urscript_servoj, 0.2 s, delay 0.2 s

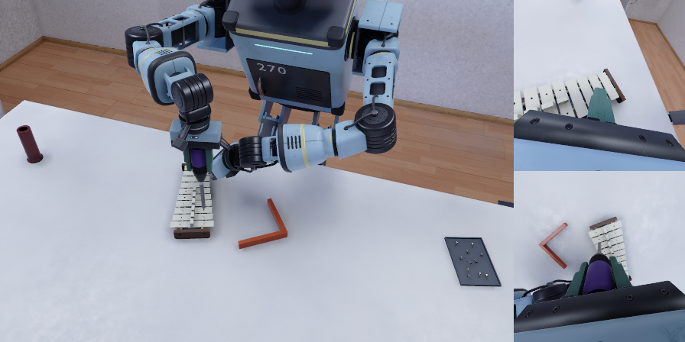R joints 129 15 -89 69 -83 96 -141, 597 -78 206, -1 -1 -100, 26 -97 1, 38. L joints 111 14 -101 89 120 -33 129, 458 -139 68, -18 -77 -61, -98 22 0, 0. Torso joints 361. Base. Camera 1372 341 965, -70 -25 -67, -33 94 0
servoj([2.2504, 0.2566, -1.5616, 1.2035, -1.4491, 1.6750, -2.4543]) # right
rq_move(168) # right
servoj([1.9337, 0.2469, -1.7641, 1.5517, 2.0913, -0.5843, 2.2567]) # left
rq_move(255) # left
set_torso([0.361])
set_base([0.000, 0.000, 0.0000])

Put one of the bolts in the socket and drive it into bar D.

servoj([2.2295, 0.2641, -1.5629, 1.2184, -1.4690, 1.6538, -2.4492]) # right
rq_move(252) # right
servoj([1.9592, 0.1274, -1.8149, 1.4725, 2.0579, -0.5964, 2.3180]) # left
rq_move(254) # left
